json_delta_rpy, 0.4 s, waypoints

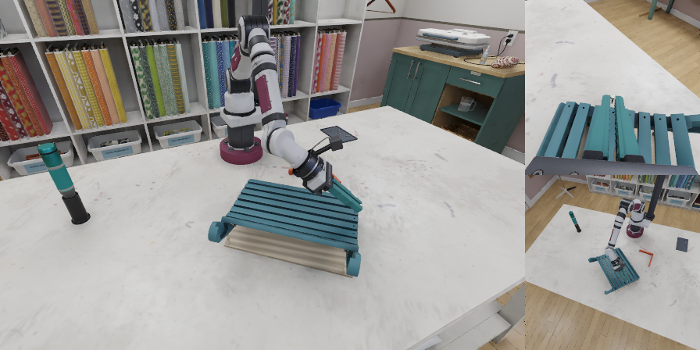R 555 79 134, 44 65 -62, 81 -59 -6, 6. Camera 926 -336 564, -75 35 -56, 42 91 0

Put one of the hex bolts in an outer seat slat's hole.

{"arm": {"position": {"x": 12.7, "y": -62.6, "z": -6.1}, "rotation": {"roll": -0.6, "pitch": -3.2, "yaw": -8.6}, "grip": 0.00}}
